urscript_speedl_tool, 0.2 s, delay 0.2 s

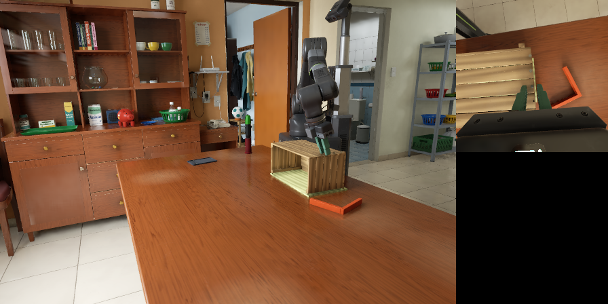R 364 275 1120, 33 94 12, 33 0 -94, 20. Base. Camera 1210, -1 23 97, 100 3 0

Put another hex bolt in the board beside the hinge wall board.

speedl(in_tool([0.045, -0.002, -0.137, -0.01, -0.02, 0.02]), a=5)
rq_move(209)
set_base([0.000, 0.000, 0.00])
